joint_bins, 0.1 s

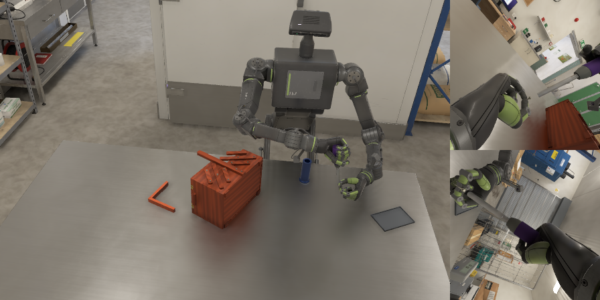R joints 71 10 -58 65 -60 43 42, 622 134 1057, 70 68 -20, -69 73 5, 0, tips 35 62 103, 20 35 71, 5 35 70, -9 31 65, -21 38 55. L joints 14 26 -13 88 101 -35 22, 555 127 870, 15 -99 -1, -98 -15 10, 0, tips 18 -41 105, 20 -53 107, 7 -45 63, -10 -43 56, -22 -42 51. Torso joints 368. Base. Camera 1958 -255 2090, -80 -4 -60, -7 100 1

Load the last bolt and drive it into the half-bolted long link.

128 128 128 128 128 128 128 0 128 128 128 128 128 128 128 128 128 128 128 128 128 128 128 128 128 128 129 127 129 130 1 128 128 128 128 128 128 128 128 128 128 128 128 128 128 128 128 128 128 128
